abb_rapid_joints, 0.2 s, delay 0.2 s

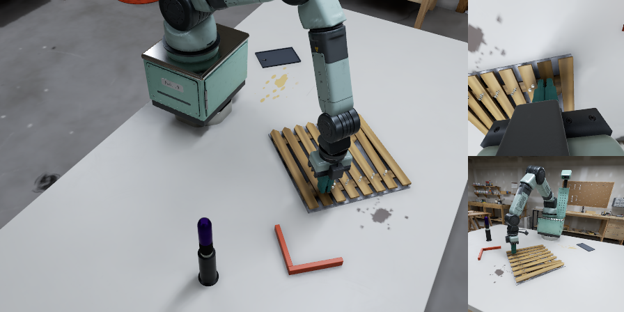R joints 5 58 -11 98 22 27 12, 485 -137 41, -1 1 -100, -67 -74 0, 5. Camera 681 -920 958, -36 59 -72, 85 52 0
MoveAbsJ [4.6,58.4,-11.0,97.6,22.0,26.8,11.9], vmax, fine, tool0;
g_MoveTo 4.8;

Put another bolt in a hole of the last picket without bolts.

MoveAbsJ [4.7,59.1,-10.9,97.2,22.1,26.5,11.8], vmax, fine, tool0;
g_MoveTo 5.3;
